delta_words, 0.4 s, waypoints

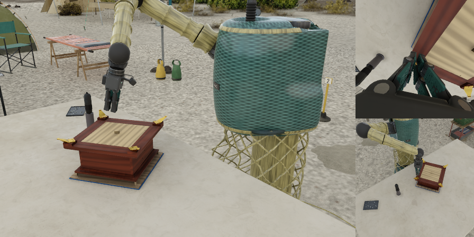R -286 465 1300, -23 97 3, -11 1 -99, 6. Base. Camera 661, 0 37 93, 100 1 0

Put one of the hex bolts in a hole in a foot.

R right 1 down 14 near 2 tipaway 0 close 6 B500500500
